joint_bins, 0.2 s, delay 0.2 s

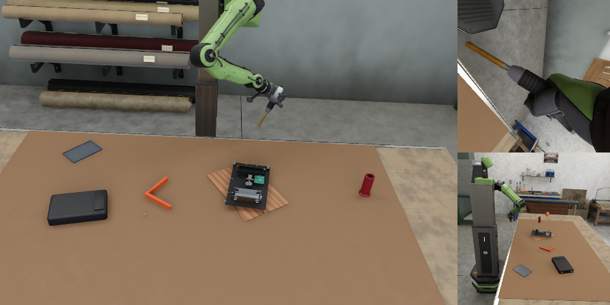R joints -57 44 126 -8 -63, 270 -273 936, 84 -30 -45, 15 93 -35, 0, tips 35 63 103, 20 37 69, 6 37 68, -9 34 62. Torso joints 841. Base. Camera -70 -2013 1953, 4 80 -60, 100 -1 4

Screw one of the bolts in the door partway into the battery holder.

126 133 128 118 113 0 128 128 128 128 128 128 128 128 128 128 128 128 128 128 128 128
